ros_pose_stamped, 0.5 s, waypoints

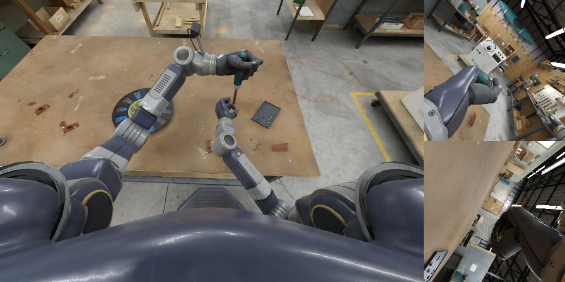R 513 -98 865, 69 -69 -21, 70 71 0, 0, tips 18 41 106, 19 53 107, 7 45 63, -10 43 56, -22 42 51. L 457 -137 1066, -74 -68 -2, -68 73 -6, 0, tips 35 -65 101, 20 -41 66, 5 -39 66, -9 -33 62, -22 -32 59. Base. Head 0 64. Camera 96 0 1351, 44 0 -90, 0 -100 0
right_pose: {position: {x: 0.5130, y: -0.0981, z: 0.8646}, orientation: {x: 0.296, y: 0.720, z: -0.240, w: 0.580}}
right_gripper: {position: 0.0000}
right_thumb: {thumb_x: 0.0181, thumb_y: 0.0408, thumb_z: 0.1055}
right_index: {index_x: 0.0190, index_y: 0.0532, index_z: 0.1071}
right_middle: {middle_x: 0.0067, middle_y: 0.0447, middle_z: 0.0626}
right_ring: {ring_x: -0.0097, ring_y: 0.0427, ring_z: 0.0560}
right_little: {little_x: -0.0216, little_y: 0.0416, little_z: 0.0511}
left_pose: {position: {x: 0.4565, y: -0.1366, z: 1.0662}, orientation: {x: 0.241, y: -0.674, z: 0.273, w: 0.643}}
left_gripper: {position: 0.0000}
left_thumb: {thumb_x: 0.0346, thumb_y: -0.0655, thumb_z: 0.1013}
left_index: {index_x: 0.0205, index_y: -0.0407, index_z: 0.0658}
left_middle: {middle_x: 0.0054, middle_y: -0.0390, middle_z: 0.0663}
left_ring: {ring_x: -0.0092, ring_y: -0.0335, ring_z: 0.0620}
left_little: {little_x: -0.0225, little_y: -0.0322, little_z: 0.0589}
base: {forward: 0.0000, left: 0.0000, turn_left: 0.000}
head: {pan: 0.001, tilt: 1.111}

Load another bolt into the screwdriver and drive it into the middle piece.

right_pose: {position: {x: 0.5163, y: -0.0981, z: 0.8673}, orientation: {x: 0.285, y: 0.725, z: -0.232, w: 0.583}}
right_thumb: {thumb_x: 0.0192, thumb_y: 0.0538, thumb_z: 0.0975}
right_index: {index_x: 0.0220, index_y: 0.0402, index_z: 0.0971}
right_middle: {middle_x: 0.0067, middle_y: 0.0445, middle_z: 0.0631}
right_ring: {ring_x: -0.0098, ring_y: 0.0428, ring_z: 0.0556}
right_little: {little_x: -0.0210, little_y: 0.0408, little_z: 0.0515}
left_pose: {position: {x: 0.4564, y: -0.1366, z: 1.0666}, orientation: {x: 0.241, y: -0.675, z: 0.272, w: 0.641}}
left_thumb: {thumb_x: 0.0339, thumb_y: -0.0673, thumb_z: 0.1005}
left_index: {index_x: 0.0215, index_y: -0.0458, index_z: 0.0549}
left_middle: {middle_x: 0.0048, middle_y: -0.0440, middle_z: 0.0553}
left_ring: {ring_x: -0.0099, ring_y: -0.0423, ring_z: 0.0559}
left_little: {little_x: -0.0231, little_y: -0.0422, little_z: 0.0500}
base: {forward: 0.0000, left: -0.0001, turn_left: 0.000}
head: {pan: -0.001, tilt: 1.110}
